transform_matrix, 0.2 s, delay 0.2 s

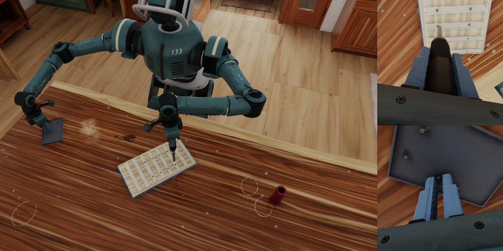R 461 -513 23, 0 -1 -100, 36 93 -1, 9. L 440 147 198, 1 0 -100, -83 -55 -1, 28. Base. Camera 978 407 1072, -57 -20 -80, -32 95 -1
right matrix: -0.932 0.364 0.003 0.461 0.364 0.932 -0.008 -0.513 -0.006 -0.006 -1.000 0.023; gripper: 0.009
left matrix: 0.554 -0.832 0.010 0.440 -0.832 -0.554 0.003 0.147 0.003 -0.010 -1.000 0.198; gripper: 0.028
base: 0.000 0.000 0.000

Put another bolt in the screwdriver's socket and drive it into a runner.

right matrix: -0.931 0.364 0.002 0.462 0.364 0.931 -0.007 -0.513 -0.005 -0.006 -1.000 0.015; gripper: 0.010
left matrix: 0.908 -0.420 0.006 0.435 -0.420 -0.908 0.006 0.073 0.003 -0.007 -1.000 0.232; gripper: 0.000
